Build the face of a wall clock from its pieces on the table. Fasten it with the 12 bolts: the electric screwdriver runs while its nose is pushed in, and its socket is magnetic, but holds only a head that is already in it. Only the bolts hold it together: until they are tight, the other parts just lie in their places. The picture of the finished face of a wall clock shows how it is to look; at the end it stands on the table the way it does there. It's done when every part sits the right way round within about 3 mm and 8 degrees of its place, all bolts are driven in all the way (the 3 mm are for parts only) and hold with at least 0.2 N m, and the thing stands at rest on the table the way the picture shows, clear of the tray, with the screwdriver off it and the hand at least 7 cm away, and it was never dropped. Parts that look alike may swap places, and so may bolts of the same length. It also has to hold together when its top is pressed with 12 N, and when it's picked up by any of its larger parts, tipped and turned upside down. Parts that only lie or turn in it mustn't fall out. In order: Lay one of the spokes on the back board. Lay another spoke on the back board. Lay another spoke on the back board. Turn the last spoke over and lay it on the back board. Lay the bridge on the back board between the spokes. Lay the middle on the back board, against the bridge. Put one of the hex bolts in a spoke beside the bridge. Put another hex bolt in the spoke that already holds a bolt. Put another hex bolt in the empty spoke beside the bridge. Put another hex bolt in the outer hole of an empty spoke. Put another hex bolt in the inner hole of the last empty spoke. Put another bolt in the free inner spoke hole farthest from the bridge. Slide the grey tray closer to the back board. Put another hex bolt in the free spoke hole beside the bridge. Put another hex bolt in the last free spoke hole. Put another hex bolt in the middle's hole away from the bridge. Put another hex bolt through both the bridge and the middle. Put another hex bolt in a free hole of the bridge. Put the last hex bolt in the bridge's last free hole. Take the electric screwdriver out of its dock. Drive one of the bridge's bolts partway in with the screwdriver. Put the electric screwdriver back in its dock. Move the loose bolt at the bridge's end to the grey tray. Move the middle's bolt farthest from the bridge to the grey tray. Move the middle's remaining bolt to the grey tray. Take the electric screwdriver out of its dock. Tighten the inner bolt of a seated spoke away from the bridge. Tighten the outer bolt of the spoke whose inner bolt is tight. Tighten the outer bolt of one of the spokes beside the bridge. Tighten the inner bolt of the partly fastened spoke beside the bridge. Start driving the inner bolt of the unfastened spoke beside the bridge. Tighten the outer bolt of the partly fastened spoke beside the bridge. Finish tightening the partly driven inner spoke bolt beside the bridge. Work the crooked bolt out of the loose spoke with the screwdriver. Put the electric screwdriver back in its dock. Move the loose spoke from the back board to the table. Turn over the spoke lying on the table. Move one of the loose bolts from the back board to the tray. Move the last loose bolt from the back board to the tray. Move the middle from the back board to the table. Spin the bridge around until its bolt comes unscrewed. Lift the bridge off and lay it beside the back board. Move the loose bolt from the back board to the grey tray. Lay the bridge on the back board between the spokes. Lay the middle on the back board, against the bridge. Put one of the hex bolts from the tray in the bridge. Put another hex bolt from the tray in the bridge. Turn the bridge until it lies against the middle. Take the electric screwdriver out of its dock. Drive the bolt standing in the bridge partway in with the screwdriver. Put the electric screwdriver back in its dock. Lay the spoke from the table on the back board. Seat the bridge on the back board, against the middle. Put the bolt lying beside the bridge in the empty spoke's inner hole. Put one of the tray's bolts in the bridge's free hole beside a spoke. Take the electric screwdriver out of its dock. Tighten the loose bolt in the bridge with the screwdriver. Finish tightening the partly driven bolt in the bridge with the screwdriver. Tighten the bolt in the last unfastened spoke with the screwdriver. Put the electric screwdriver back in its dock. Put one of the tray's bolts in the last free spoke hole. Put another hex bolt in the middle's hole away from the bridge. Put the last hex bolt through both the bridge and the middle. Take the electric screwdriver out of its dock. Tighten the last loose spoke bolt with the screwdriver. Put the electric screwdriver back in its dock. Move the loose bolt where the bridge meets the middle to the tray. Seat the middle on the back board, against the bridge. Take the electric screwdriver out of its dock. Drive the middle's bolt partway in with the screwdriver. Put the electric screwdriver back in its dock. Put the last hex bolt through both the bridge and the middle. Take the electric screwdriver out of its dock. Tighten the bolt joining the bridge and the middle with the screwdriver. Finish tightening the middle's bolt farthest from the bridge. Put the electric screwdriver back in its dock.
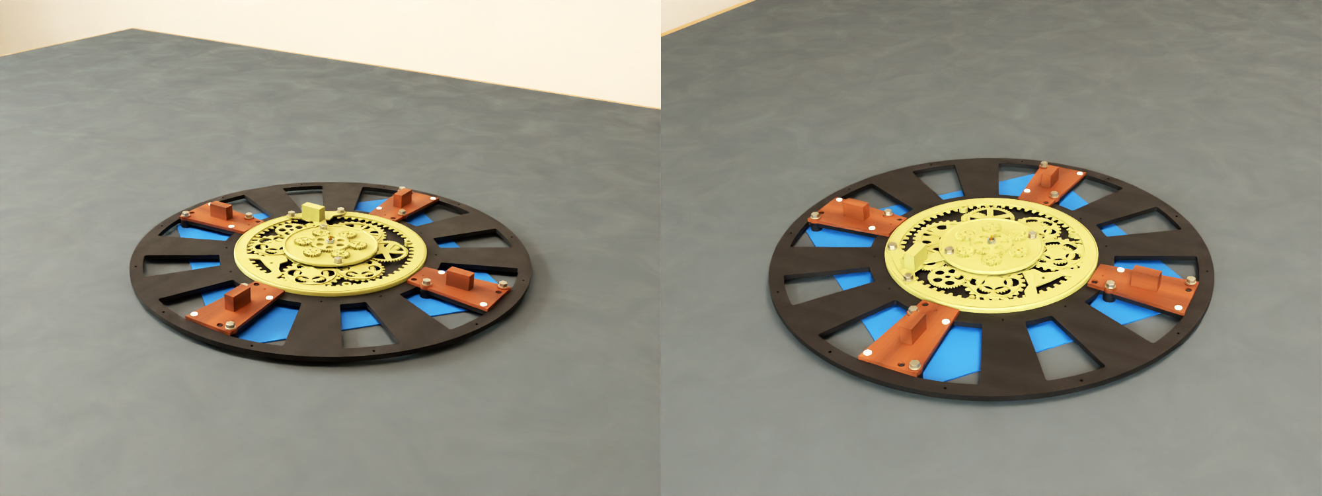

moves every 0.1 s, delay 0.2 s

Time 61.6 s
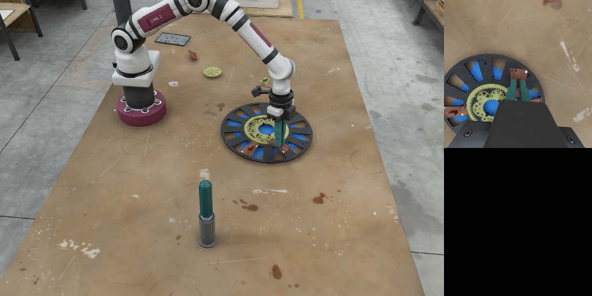C543 R549686456509599490435498424007

R522512516500493499500
R512513508
R505511504500499499500
R501506501
